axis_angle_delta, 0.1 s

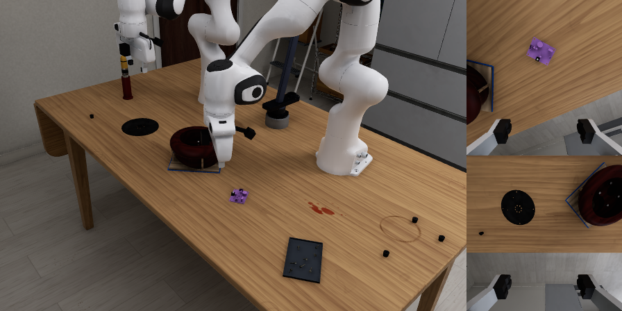R 522 -216 316, 1 0 -100, 0 100 0, 80. L 532 250 175, 0 0 -100, 50 86 0, 80. Camera 1236 1090 859, -57 -63 -53, -75 66 3

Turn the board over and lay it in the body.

right position: 0.0 0.0 0.0
left position: -2.7 1.1 -4.2; rotation: 0.00 0.00 -1.00 9.0
